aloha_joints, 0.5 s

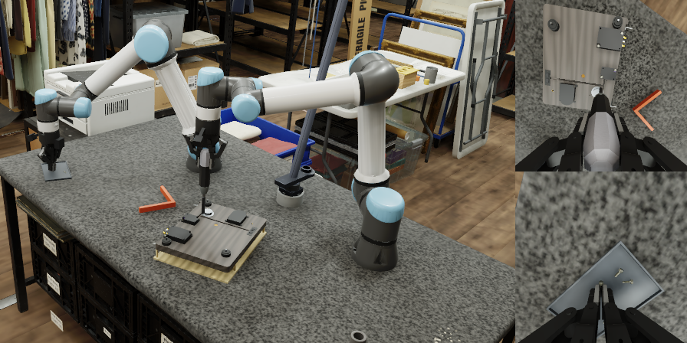R joints -44 28 105 132 90 -159, 569 -729 28, 0 1 -100, -91 -42 0, 2. L joints 42 11 91 102 90 72, 389 -58 260, 1 0 -100, 50 -87 0, 32. Camera 1482 1122 1032, -67 -59 -44, -69 72 9
[0.736, 0.189, 1.591, 1.784, 1.573, 1.258, 0.38, -0.774, 0.489, 1.836, 2.302, 1.563, -2.780, 0.02]

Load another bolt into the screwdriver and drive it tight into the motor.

[0.741, 0.183, 1.598, 1.793, 1.579, 1.264, 0.26, -0.774, 0.492, 1.836, 2.303, 1.562, -2.781, 0.00]
